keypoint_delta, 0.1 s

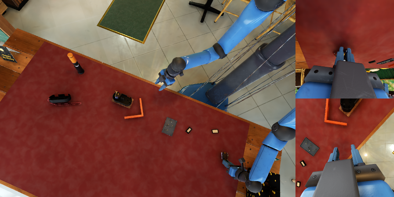R 144 977 402, -33 93 -17, -47 0 88, 40. L 594 1125 -66, -13 89 44, -98 -19 9, 12. Base. Camera 1154, 7 95 31, 100 -7 0

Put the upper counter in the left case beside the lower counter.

L500500499512501500490497502 B500500500
